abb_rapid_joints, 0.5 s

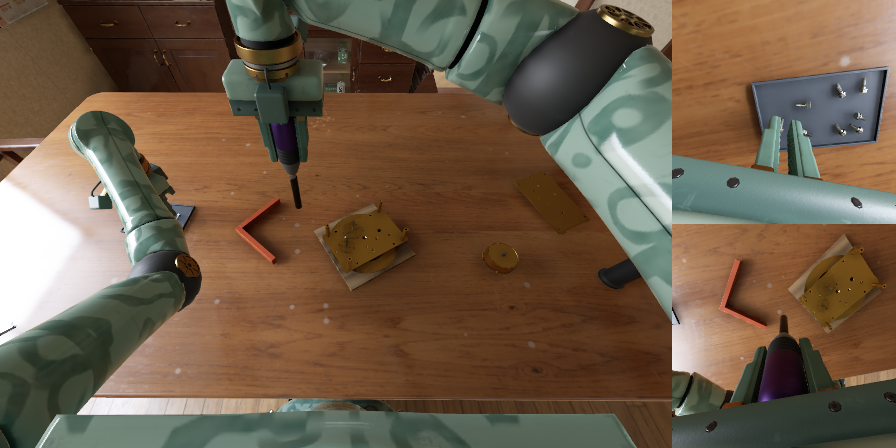R joints 106 -3 -80 73 -132 126 -147, 484 72 271, -1 0 -100, -2 -100 0, 34. L joints 53 -2 36 76 30 -143 174, 546 402 40, 0 0 -100, 44 90 0, 10. Torso joints 269. Base. Head 0 55. Camera 167 0 533, 57 0 -82, 0 -100 0
T_ROB_R: MoveAbsJ [106.1,-2.8,-79.9,73.4,-131.6,126.3,-146.6], vmax, fine, tool0;
T_ROB_R: g_MoveTo 33.7;
T_ROB_L: MoveAbsJ [53.1,-2.0,35.6,76.4,30.3,-143.4,173.9], vmax, fine, tool0;
T_ROB_L: g_MoveTo 10.0;
Set_torso [269.2];
Set_base [0.0,0.0,0.0];
Set_head [-0.1,55.0];

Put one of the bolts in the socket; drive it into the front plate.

T_ROB_R: MoveAbsJ [106.1,-2.8,-79.9,73.4,-131.6,126.3,-146.7], vmax, fine, tool0;
T_ROB_R: g_MoveTo 0.0;
T_ROB_L: MoveAbsJ [53.9,-3.8,37.6,76.2,25.0,-140.2,173.6], vmax, fine, tool0;
